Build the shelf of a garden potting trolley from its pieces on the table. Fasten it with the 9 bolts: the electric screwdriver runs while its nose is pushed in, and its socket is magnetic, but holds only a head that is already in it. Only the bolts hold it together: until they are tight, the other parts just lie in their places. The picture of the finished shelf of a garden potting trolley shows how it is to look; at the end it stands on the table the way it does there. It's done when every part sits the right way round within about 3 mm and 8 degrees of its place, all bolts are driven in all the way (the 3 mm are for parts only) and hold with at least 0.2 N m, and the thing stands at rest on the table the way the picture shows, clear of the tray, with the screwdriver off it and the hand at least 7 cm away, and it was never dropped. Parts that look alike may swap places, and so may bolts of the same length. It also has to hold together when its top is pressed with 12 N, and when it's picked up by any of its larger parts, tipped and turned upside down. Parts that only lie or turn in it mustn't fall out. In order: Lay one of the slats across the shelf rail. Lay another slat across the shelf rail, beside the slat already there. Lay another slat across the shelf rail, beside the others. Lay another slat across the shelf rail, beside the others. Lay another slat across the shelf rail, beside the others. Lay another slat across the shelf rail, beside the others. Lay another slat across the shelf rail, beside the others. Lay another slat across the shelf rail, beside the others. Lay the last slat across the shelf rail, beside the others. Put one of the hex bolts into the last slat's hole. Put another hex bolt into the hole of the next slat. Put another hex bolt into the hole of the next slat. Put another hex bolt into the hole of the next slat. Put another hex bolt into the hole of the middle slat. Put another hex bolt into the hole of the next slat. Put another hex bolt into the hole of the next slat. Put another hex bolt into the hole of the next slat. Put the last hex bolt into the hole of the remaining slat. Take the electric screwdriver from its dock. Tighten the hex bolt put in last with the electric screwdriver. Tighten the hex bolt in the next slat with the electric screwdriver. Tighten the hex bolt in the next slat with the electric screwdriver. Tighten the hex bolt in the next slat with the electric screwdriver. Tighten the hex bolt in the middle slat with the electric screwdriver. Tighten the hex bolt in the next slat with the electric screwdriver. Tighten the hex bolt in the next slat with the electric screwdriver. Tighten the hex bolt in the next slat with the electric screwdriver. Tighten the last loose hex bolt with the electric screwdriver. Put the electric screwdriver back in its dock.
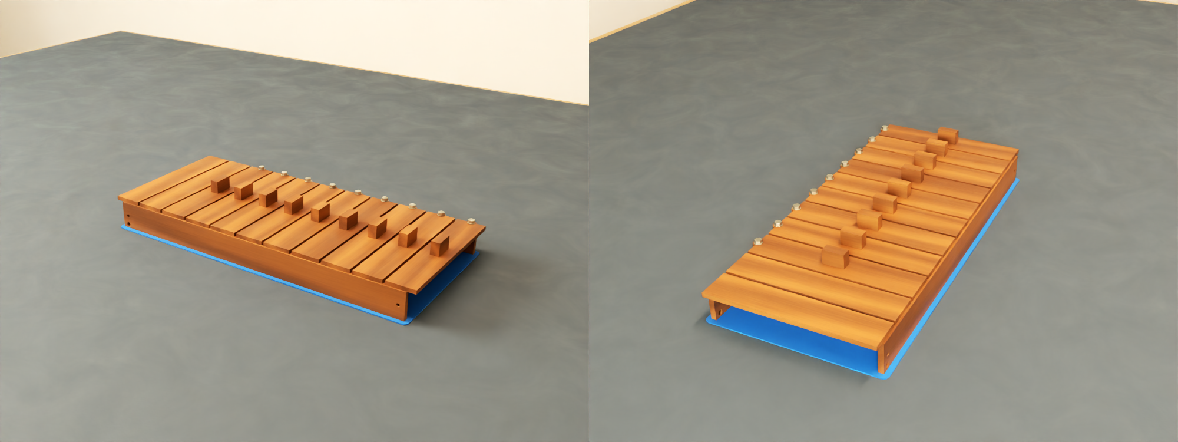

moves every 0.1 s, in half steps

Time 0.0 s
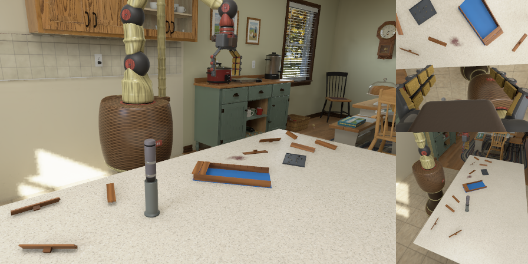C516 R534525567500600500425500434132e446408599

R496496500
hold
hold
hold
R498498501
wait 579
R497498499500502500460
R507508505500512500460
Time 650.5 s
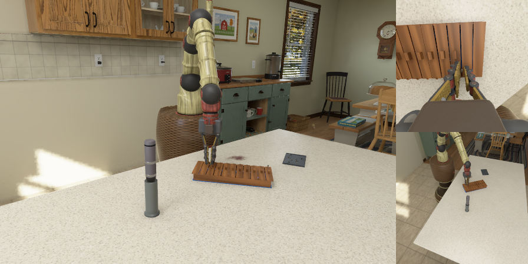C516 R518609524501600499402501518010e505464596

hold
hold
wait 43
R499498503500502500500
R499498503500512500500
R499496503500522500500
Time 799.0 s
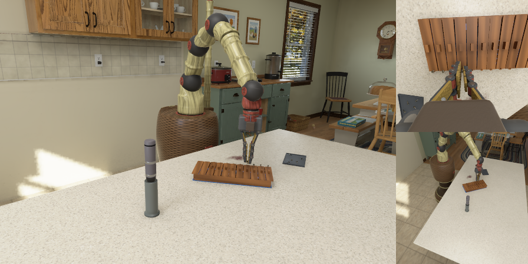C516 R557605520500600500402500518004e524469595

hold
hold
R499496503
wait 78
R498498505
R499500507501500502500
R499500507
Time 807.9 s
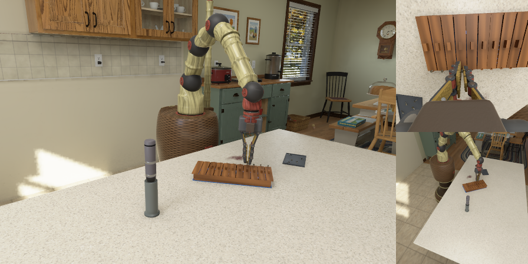C516 R557606521499600500402499518004e525469594

R499502503
R501500502
R499500503
R499500503
hold
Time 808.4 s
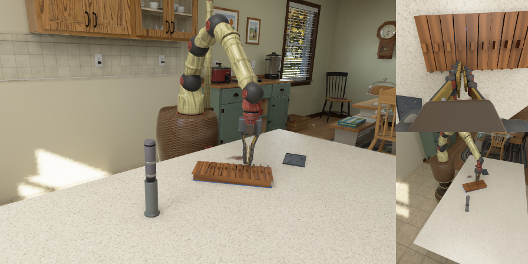C516 R557607521499600500402499518004e525470594

R499500503
hold
R501500502
R501500502
R499500503
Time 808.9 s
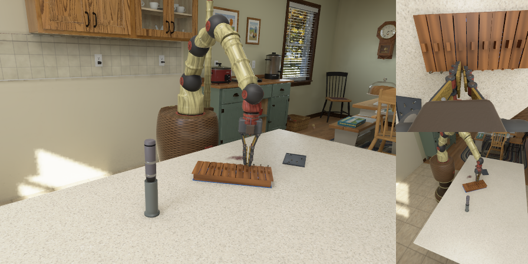C516 R557608521499600500402499518004e525470594

R498500501
hold
R499502503
R499496503
hold
hold
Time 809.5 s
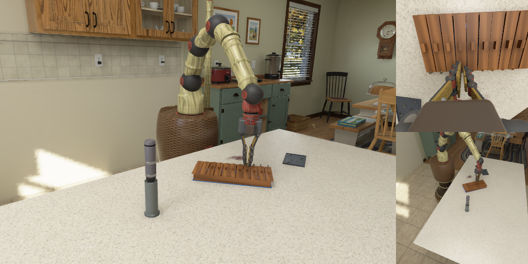C516 R557608521499600500402499518004e525470594

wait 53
R499498503500500500505
hold
hold
hold
hold
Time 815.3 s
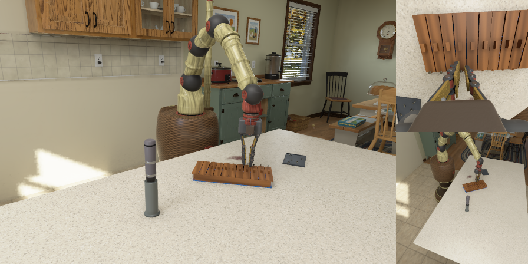C516 R557608521499600500402499518012e525470594

hold
hold
R500486500
R501474502
R519466510500498500500
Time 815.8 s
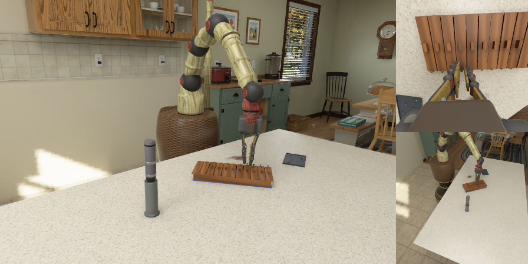C516 R557607521499600500402499518011e525469594

R547468524500496500505
R576474536500496500500
R594482544500494500500
R603488547500492500500
R605494548499492498500
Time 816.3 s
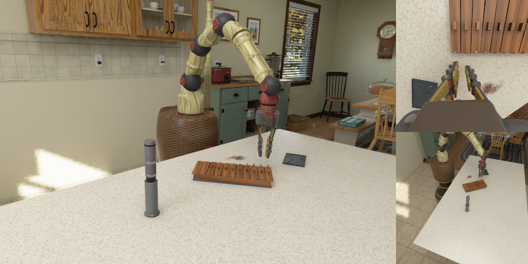C516 R579601531499600500401499513016e533467600

R605496548499494498497
R604498546501494497500
R603500544501494497500
R601508543
R595514542499496498500
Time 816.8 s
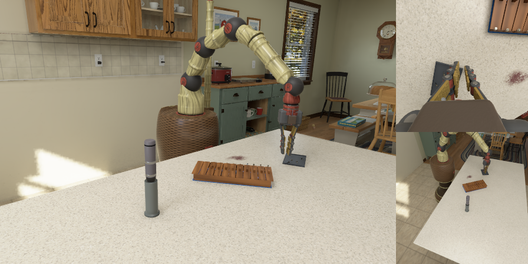C516 R606603542499600500400499508013e547471605

R584520538
R567528532
R548532522
R525530513
R510518506
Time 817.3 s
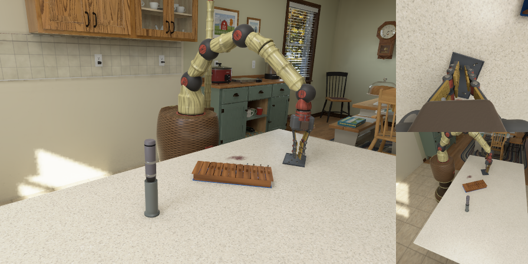C516 R620611548499600499400499507013e557479606

R499510503
R497504499
R497504499
R500502500
R498500501
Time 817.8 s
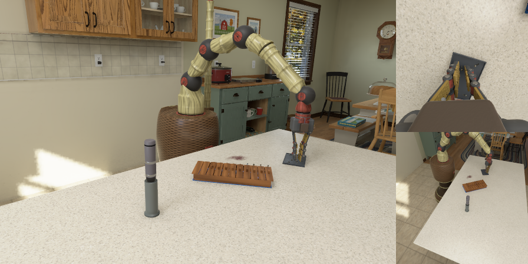C516 R620612549500600500400500507013e558480606

R498498501
R496498500
hold
hold
hold
R498496501
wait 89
R498500501
R498502501
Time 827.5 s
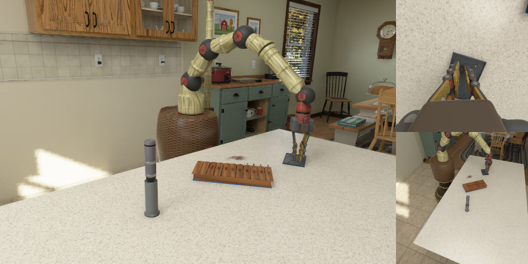C516 R620613549500600499400500507013e558480606

R498506501
R498506501
R498506501
R497504499500498500500
R497504499
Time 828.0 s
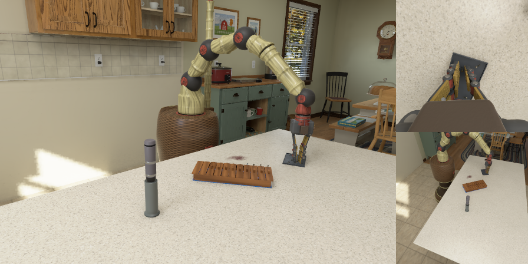C516 R620615549500600500400500507013e559482605

R497502499
R498500501
R498496501500500500493
R496496502
hold
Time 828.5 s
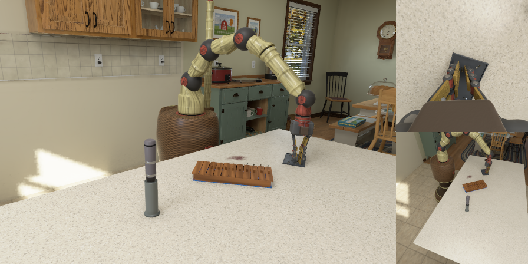C516 R620616549499600500400499506012e559482605

hold
hold
hold
hold
R498496501499500498497
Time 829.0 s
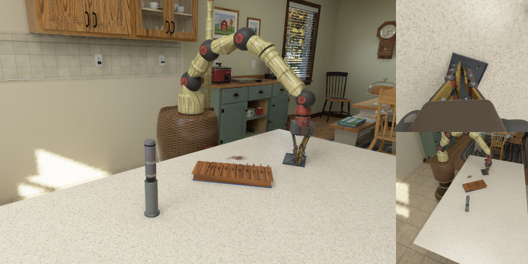C516 R620616549500600500400500506006e559482605

hold
hold
hold
hold
hold
R497496499
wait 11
R498490501
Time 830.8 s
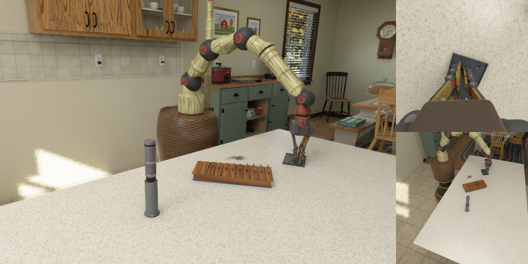C516 R620616549500600499400500506006e559482605

R498478501
R487458498
R468440495500496500500
R439438488
R410452481
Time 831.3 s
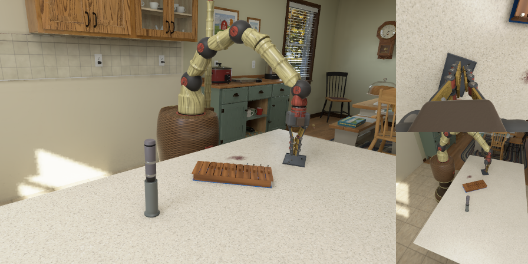C516 R612605547500600499400500504006e553474607

R391470475
R387482472502502499500
R385490473
R382494475501504502500
R382494475
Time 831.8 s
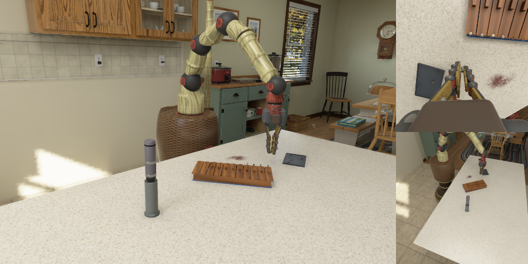C516 R583602540501600500400501506006e537465606

R384496474501504502500
R383498472500504500500
R383498472498506501500
R385498476498506501500
R386496478499506503500
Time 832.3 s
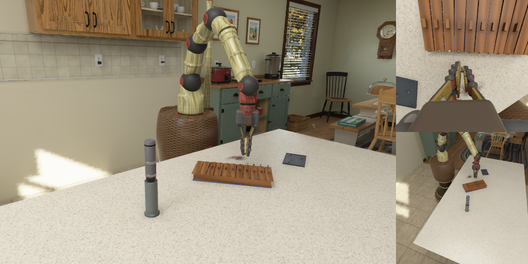C516 R554602533502600499401502510006e523461604

R385496476501506502500
R386500475501508502500
R391502475500508500500
R399504477498506501500
R414508480498506501500
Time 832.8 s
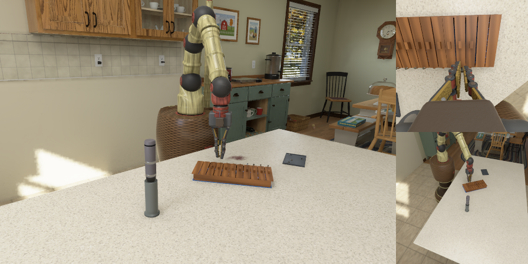C516 R526603527502600500401502516006e509460600

R432514484
R456516490499502503500
R478512496
R494508501
R499506503
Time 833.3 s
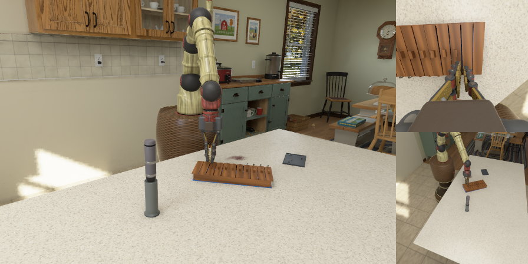C516 R518607524502600499402502518006e505462597

R499504503
R498502501
R498500501
hold
R499498503
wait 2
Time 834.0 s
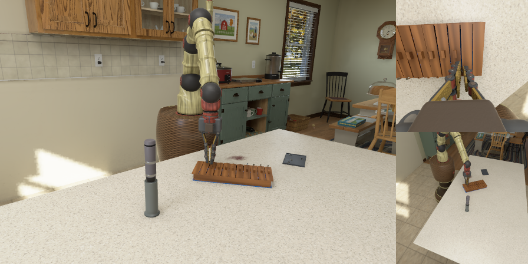C516 R518608524501600499402501518006e505463597

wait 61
R502500504500504500500
R503504505500508500500
hold
hold
hold
hold
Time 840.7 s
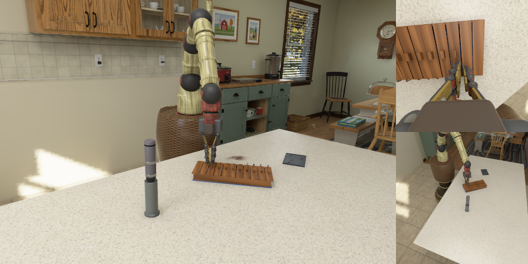C516 R518609525501600499402501521006e505464596

R499496503
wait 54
R499496503500500500504
hold
hold
R501496502
hold
hold
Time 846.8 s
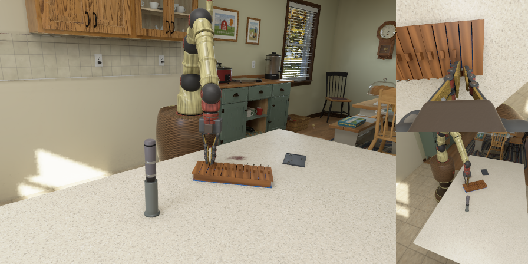C516 R518609525501600499402501521010e505464596

hold
hold
hold
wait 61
R499496503500502500500
R498496501500506500500
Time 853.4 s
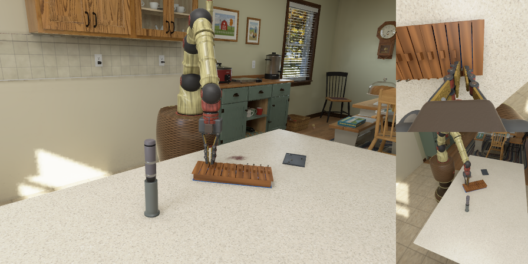C516 R518609525501600500402501522010e505464596

R499496498500510500500
R498496496500512500500
R498496496500510500500
R497496499500506500500
R498498501
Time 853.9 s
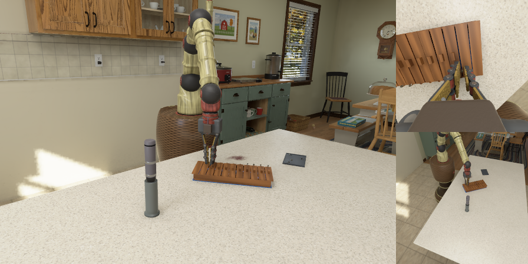C516 R518609523501600500404501529010e505464596

R499500503
hold
R502500504
hold
R499500503
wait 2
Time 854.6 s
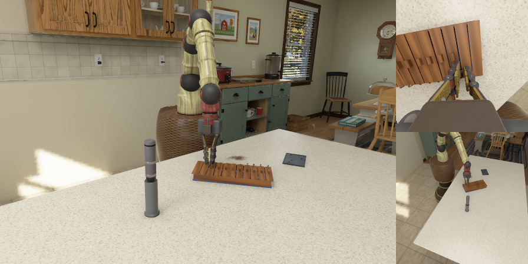C516 R518609523501600500404501530010e505464595

hold
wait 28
R501498502500500500497
hold
hold
R499500503497500499500
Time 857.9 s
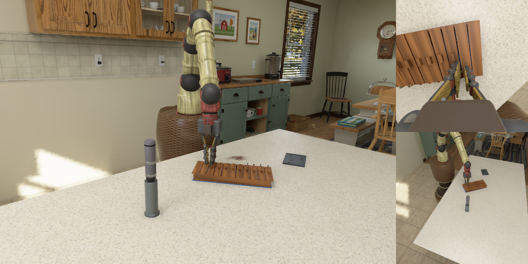C516 R518609523501600500404501530007e505465595

hold
R500498504500500500497
hold
R500498504500500500500
hold
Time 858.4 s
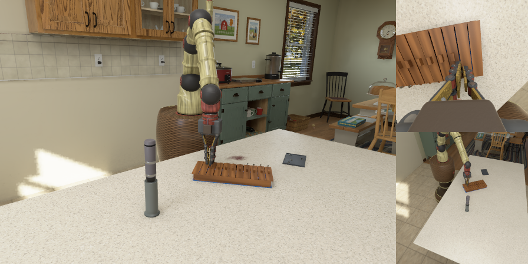C516 R518609523501600499404501530005e505464595

hold
R499498503
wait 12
R499494503
R499488503
R499480503
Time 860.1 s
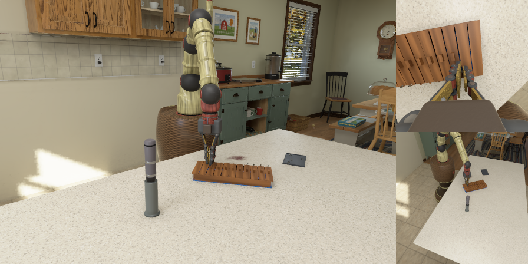C516 R518609524502600499404502530004e505464596

R499474503
R499476503
R501480502
R516482500500498500500
R536482499500496500500
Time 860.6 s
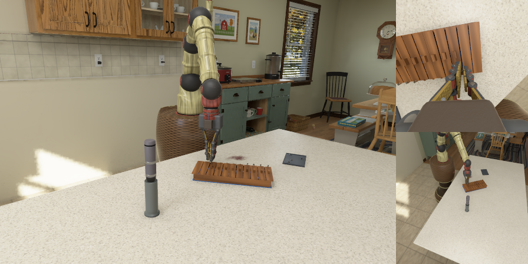C516 R519604523502600499404502529004e505462598

R563486498501492502500
R582490496501490502500
R593494495501490502500
R593494495498490501500
R581498499500492500500
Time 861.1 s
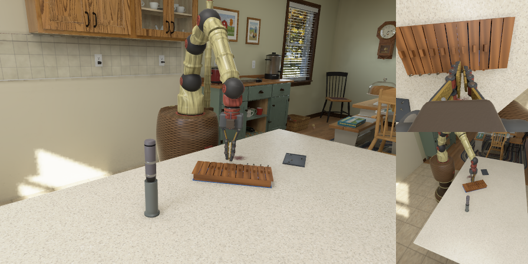C516 R541603522500600500402500521004e515464597

R568500500499494498500
R545502499499494498500
R525502500
R510502501
R506502503
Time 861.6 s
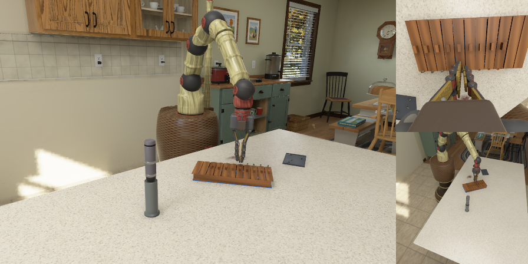C516 R549604522500600500402500518004e520466596

R505500502
R505498502
R504498503
hold
hold
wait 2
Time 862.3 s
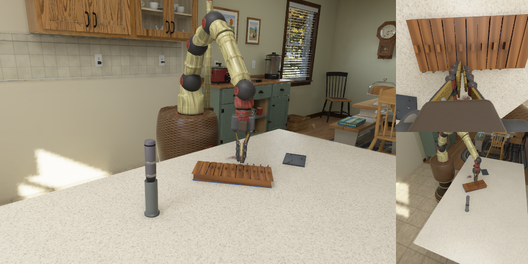C516 R550605522500600500402500518004e521467596

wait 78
R500498504501500502500
R501500506504500503500
R501502506504500503500
R500502504
R498502505
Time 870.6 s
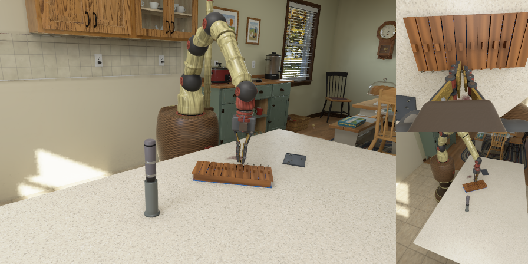C516 R550606522499600502402498518004e522468595

R497500504
R499500503
R500500500
R501502502
R499502503
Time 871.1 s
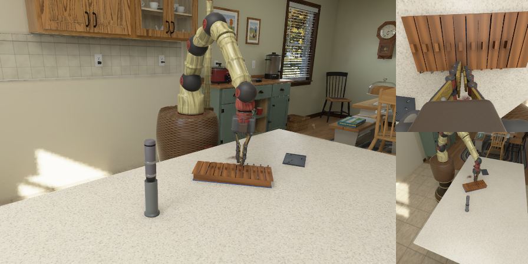C516 R550607522499600502402498518004e522468594

hold
R499496503
hold
hold
hold
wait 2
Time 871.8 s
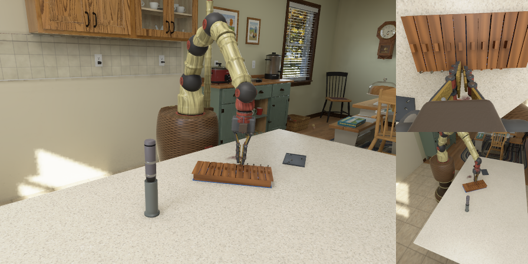C516 R550607522499600502402498518004e522468595

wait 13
R499496503
R499492503
hold
hold
hold
hold
R501498502
R501500502
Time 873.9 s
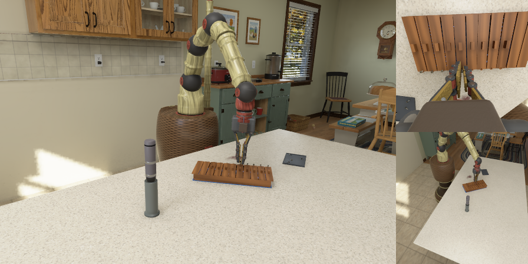C516 R550606522499600502402498518004e522468595

R501502502
R499502503
R499500503
R499496503
hold
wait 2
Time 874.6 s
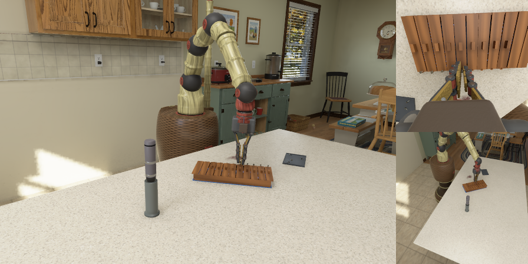C516 R550607522499600502402498518004e522468595

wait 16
R499494503
R499490503
R500486496
R498484488497500499500
R497488486
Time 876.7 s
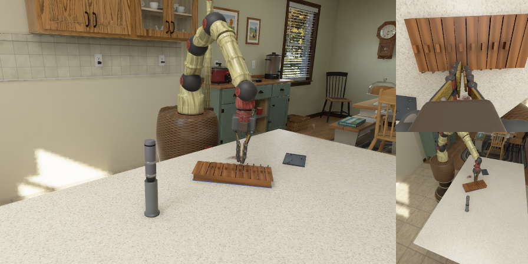C516 R550605521499600501402499518004e521467595

R497494490497500499500
R497496495
R498496496499500498500
R498496496
hold
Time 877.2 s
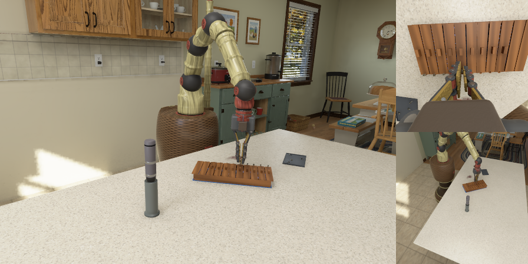C516 R550605519500600500402500518004e521468594

hold
R500496500
hold
hold
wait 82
R500498504
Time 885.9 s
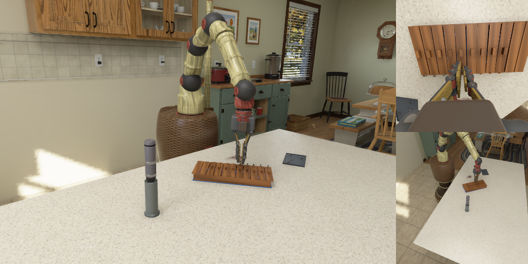C516 R550605518500600500402500518004e521468594

R500498509
R502498512
R502498512
R502498512
R502500512
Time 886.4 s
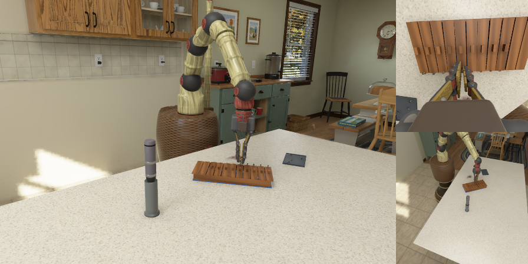C516 R550605521500600500402500518004e521467595

R502500512
R500500513
R501498511498500501500
hold
R500500504
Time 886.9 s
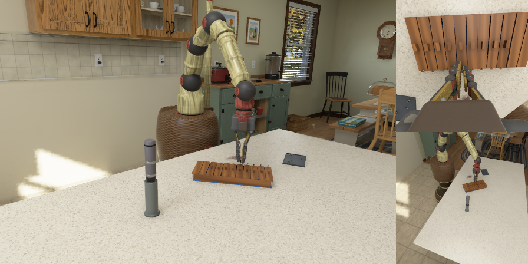C516 R551606523500600499402500518004e521467596

hold
R499502503
R498500501
R498502501
hold
